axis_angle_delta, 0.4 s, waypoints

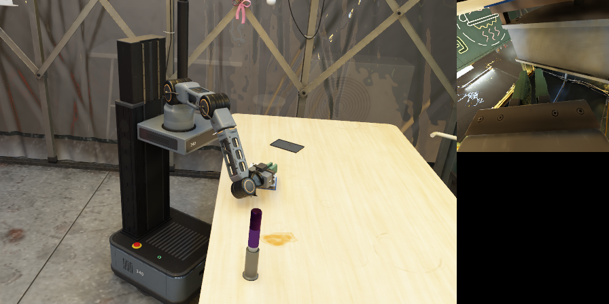R 574 -37 856, 10 99 9, -99 10 -1, 12. Base. Camera 1255 -1430 1613, -49 77 -41, 83 56 5

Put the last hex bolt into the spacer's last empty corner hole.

position: -0.7 2.0 0.8; rotation: -0.94 -0.32 -0.11 4.8; gripper: 1.7
base: 0.0 0.0 0.0
